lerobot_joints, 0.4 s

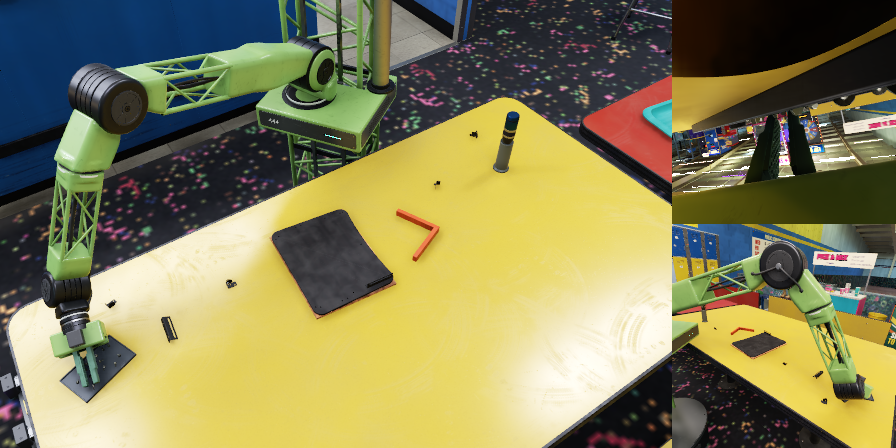R joints 13 65 85 102 51 34, 1102 -47 774, 61 64 -46, -73 69 0, 12. Torso joints 630. Base. Camera 1423 744 1971, -61 -30 -73, -41 91 -3
{"j1.pos": 12.7, "j2.pos": 65.1, "j3.pos": 84.7, "j4.pos": 101.9, "j5.pos": 51.2, "j6.pos": 33.6, "grip.pos": 12, "t1.pos": 630.1, "forward.pos": 0.0, "left.pos": 0.0, "turn_left.pos": 0.0}

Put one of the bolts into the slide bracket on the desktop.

{"j1.pos": 12.6, "j2.pos": 65.4, "j3.pos": 84.5, "j4.pos": 102.1, "j5.pos": 51.2, "j6.pos": 33.5, "grip.pos": 12, "t1.pos": 630.0, "forward.pos": 0.0, "left.pos": 0.0, "turn_left.pos": 0.0}
